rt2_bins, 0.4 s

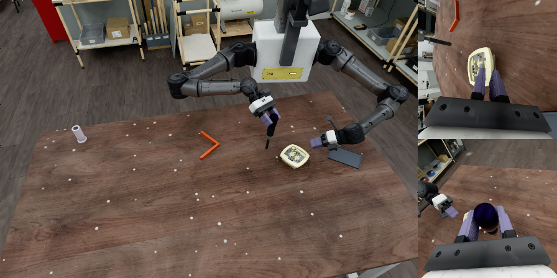R 491 -127 1028, 74 52 -43, 58 -81 0, 37. L 474 100 846, -16 -81 -56, -24 58 -78, 12. Base. Camera 1287 -385 1824, -66 -1 -75, 1 100 -2

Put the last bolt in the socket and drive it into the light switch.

0 129 123 128 128 128 127 181 124 144 123 146 58 54 222 128 128 128
